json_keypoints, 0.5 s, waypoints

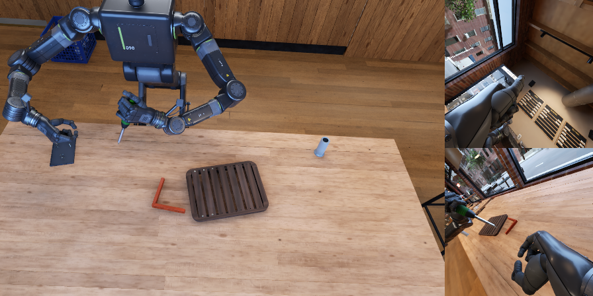R 436 -199 938, -45 79 -42, 89 39 -23, 1, tips 18 36 106, 19 59 108, 7 44 71, -10 41 62, -21 40 57. L 431 2 1140, -54 -77 34, -81 37 -46, 0, tips 65 -95 79, 22 -36 71, 5 -33 68, -11 -28 62, -28 -39 73. Base. Camera 1212 331 1881, -61 3 -79, -2 100 6
{"right": {"points": [490.3, -293.2, 989.0, 427.1, -202.9, 940.4, 445.7, -194.9, 935.5], "thumb": [17.7, 35.5, 106.3], "index": [18.6, 58.7, 107.9], "middle": [6.6, 44.1, 70.5], "ring": [-9.9, 41.3, 61.6], "little": [-21.2, 39.5, 56.5]}, "left": {"points": [495.9, 94.7, 1099.2, 422.9, 5.9, 1134.9, 439.0, -1.4, 1144.1], "thumb": [65.2, -94.6, 79.3], "index": [21.6, -36.3, 70.9], "middle": [5.1, -33.0, 68.1], "ring": [-10.7, -28.0, 62.0], "little": [-27.6, -39.2, 72.6]}, "base": [0.0, 0.0, 0.000]}

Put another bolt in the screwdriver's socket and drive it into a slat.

{"right": {"points": [426.1, -353.3, 980.9, 398.6, -275.2, 893.2, 421.1, -277.2, 887.5], "thumb": [17.8, 32.8, 106.6], "index": [18.2, 59.6, 108.1], "middle": [6.6, 43.1, 74.5], "ring": [-9.9, 41.1, 65.3], "little": [-21.6, 39.6, 59.3]}, "left": {"points": [533.2, 195.2, 1073.3, 495.7, 86.4, 1108.5, 514.1, 84.2, 1115.8], "thumb": [64.0, -95.2, 79.3], "index": [22.4, -38.7, 65.3], "middle": [5.1, -36.4, 61.7], "ring": [-11.1, -31.2, 57.6], "little": [-27.6, -38.9, 70.1]}, "base": [0.1, 0.0, 0.000]}
